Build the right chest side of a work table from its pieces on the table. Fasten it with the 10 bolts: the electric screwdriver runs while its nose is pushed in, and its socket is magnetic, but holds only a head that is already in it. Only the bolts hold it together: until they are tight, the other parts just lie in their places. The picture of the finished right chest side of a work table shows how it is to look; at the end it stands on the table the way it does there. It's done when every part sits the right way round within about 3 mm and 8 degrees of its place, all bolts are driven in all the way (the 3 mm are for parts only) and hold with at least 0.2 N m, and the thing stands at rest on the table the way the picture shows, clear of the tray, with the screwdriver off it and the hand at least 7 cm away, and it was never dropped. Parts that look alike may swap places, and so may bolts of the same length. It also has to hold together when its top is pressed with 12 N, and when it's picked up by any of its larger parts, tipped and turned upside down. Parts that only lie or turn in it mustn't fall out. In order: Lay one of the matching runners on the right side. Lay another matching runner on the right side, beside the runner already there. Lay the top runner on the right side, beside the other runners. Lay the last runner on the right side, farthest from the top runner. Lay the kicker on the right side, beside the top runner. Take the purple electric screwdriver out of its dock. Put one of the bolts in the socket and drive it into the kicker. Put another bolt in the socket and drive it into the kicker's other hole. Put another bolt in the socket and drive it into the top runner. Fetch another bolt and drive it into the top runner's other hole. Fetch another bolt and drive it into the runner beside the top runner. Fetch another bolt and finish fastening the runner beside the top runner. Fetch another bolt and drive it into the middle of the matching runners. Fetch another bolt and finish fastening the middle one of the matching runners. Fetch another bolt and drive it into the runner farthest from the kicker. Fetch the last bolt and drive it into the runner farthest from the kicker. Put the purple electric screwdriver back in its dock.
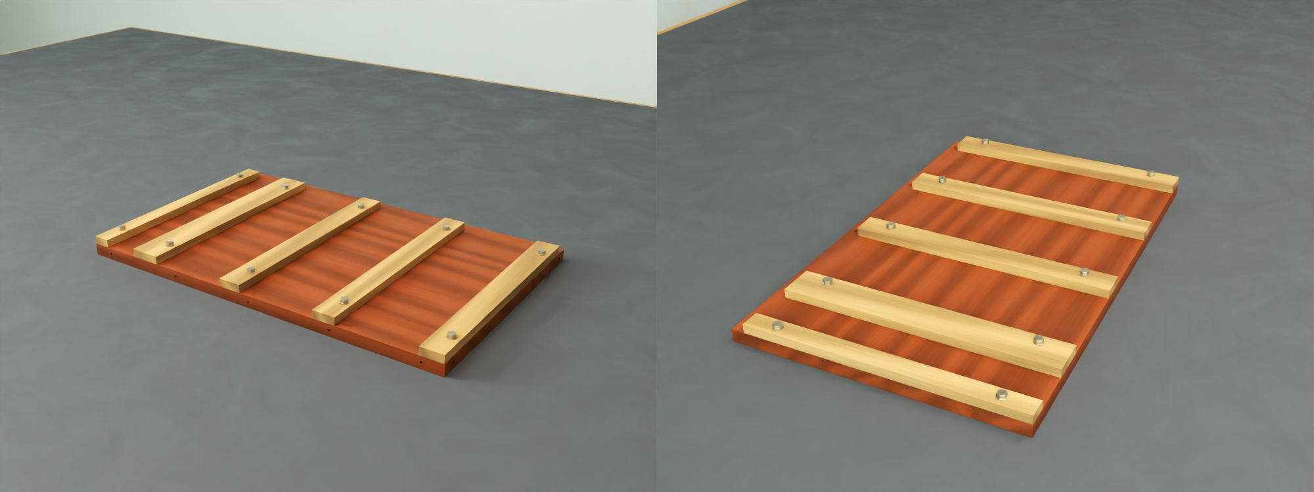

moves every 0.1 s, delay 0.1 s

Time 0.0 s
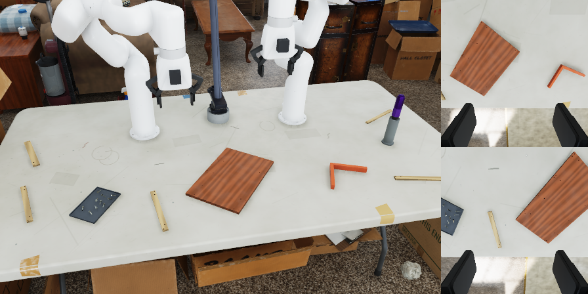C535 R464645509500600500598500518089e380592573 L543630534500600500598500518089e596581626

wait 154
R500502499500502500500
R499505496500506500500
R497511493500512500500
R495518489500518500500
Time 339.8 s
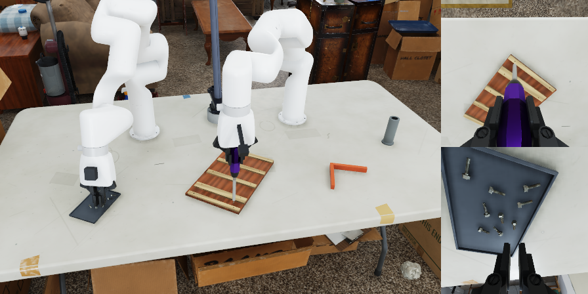C535 R402711471498596471600500491010e429587560 L509669471500600501402500482027e550610569

L500503499
L500505499
L500505499
L500504499
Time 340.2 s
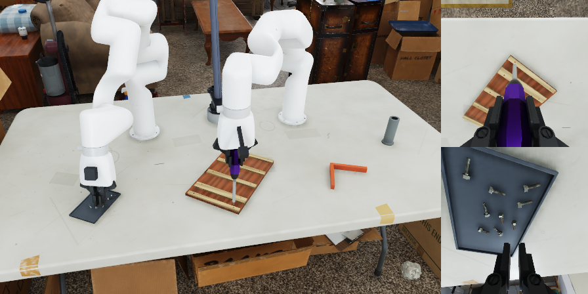C535 R402711471498596471600500491010e429587560 L509671471500600501402500482027e550610568

L500503500
L500503500
L499502500
L499502500
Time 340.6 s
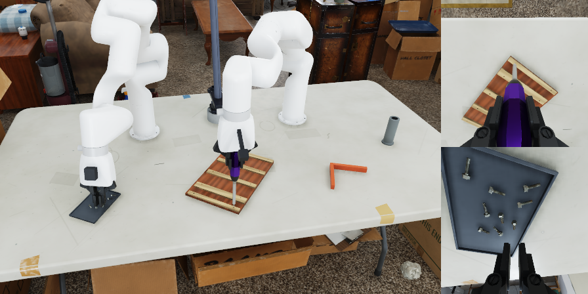C535 R402711471498596471600500491010e429587560 L509672471500600501402500482027e550610568

L500502500
L500501500
L500500500
hold
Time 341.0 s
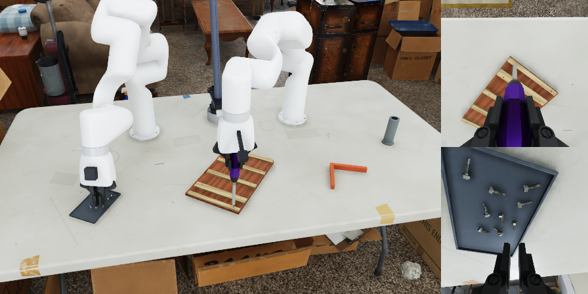C535 R402711471498596471600500491010e429587560 L509673471500600501402500482027e550610568

L500501500
L500501500
hold
L501501500
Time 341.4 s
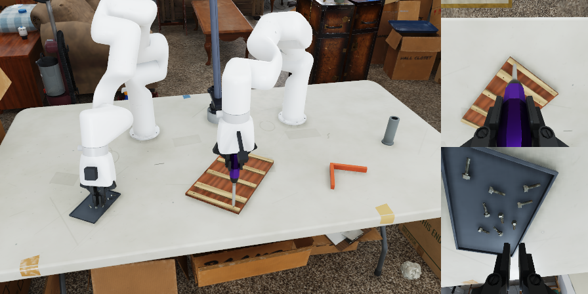C535 R402711471498596471600500491010e429587560 L509674471500600501402500482027e550610568

L500500500
L500501500
hold
hold
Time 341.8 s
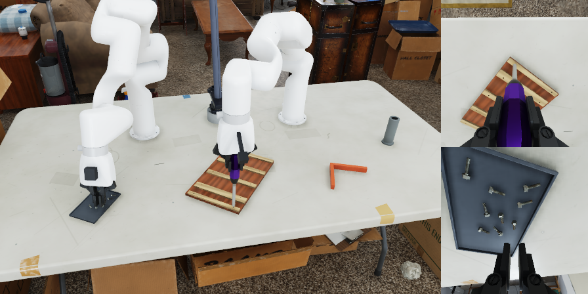C535 R402711471498596471600500491010e429587560 L509675471500600501402500482027e550610568

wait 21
L500501500
L500503500
L500505500
L500506501
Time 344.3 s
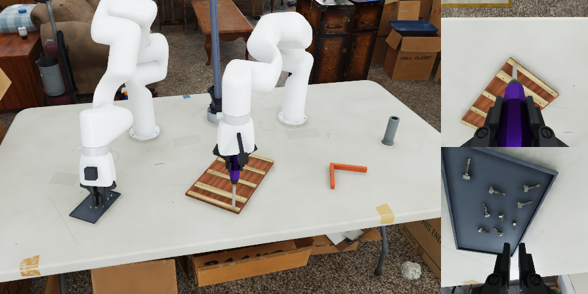C535 R402711471498596471600500491010e429587560 L509675471500600501402500482027e550610568

L500506501
L500506501
L500507500
hold
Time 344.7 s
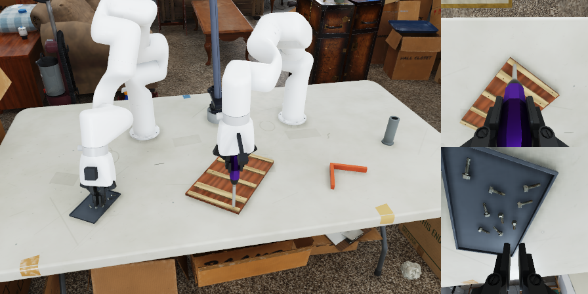C535 R402711471498596471600500491010e429587560 L509676471500600501402500482027e550610568

hold
hold
hold
hold
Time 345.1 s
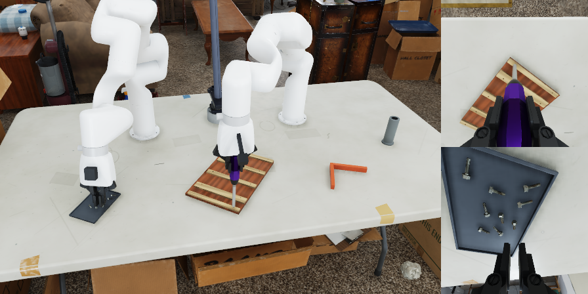C535 R402711471498596471600500491010e429587560 L509676471500600501402501482027e550611568

hold
L500507501
hold
hold
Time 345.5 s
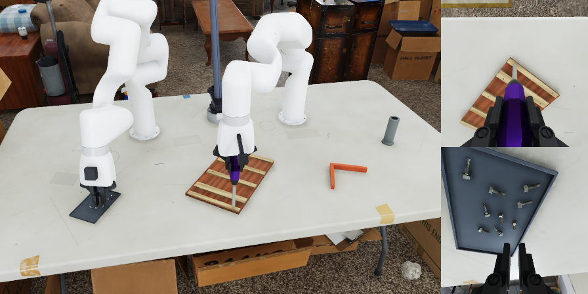C535 R402711471498596471600500491010e429587560 L509676471500600501402500482027e550610568

hold
L500507500
hold
L500507501
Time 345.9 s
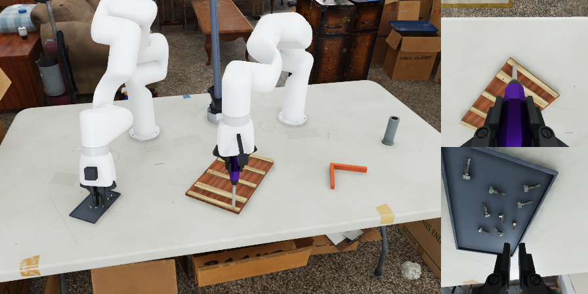C535 R402711471498596471600500491010e429587560 L509676471500600501402501482027e550611568

L500507501
hold
hold
hold
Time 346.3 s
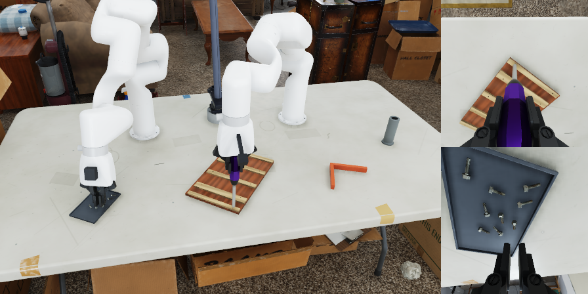C535 R402711471498596471600500491010e429587560 L509676471500600501402501482027e550610568

hold
L500507501
hold
hold
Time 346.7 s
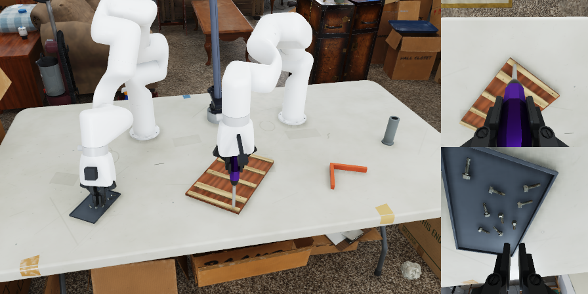C535 R402711471498596471600500491010e429587560 L509676471500600501402500482027e550610568

L500507500
hold
hold
L500507501
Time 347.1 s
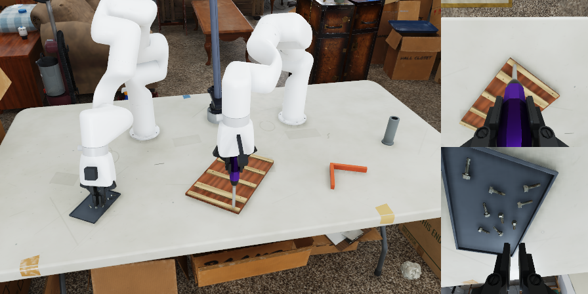C535 R402711471498596471600500491010e429587560 L509676471500600501402501482027e550611568

hold
hold
hold
hold
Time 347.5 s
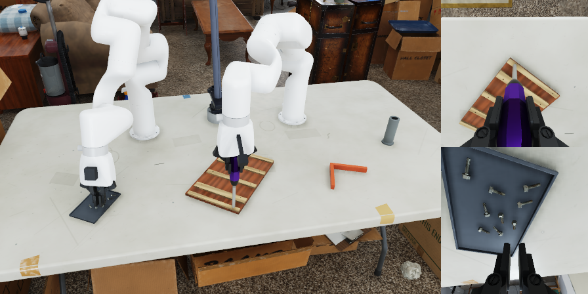C535 R402711471498596471600500491010e429587560 L509677471500600501402501482027e550610568

L500508501
hold
hold
hold
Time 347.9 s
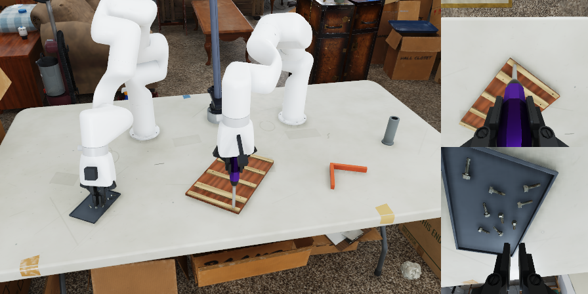C535 R402711471498596471600500491010e429587560 L509677471500600501402501482027e550610568

hold
hold
hold
hold
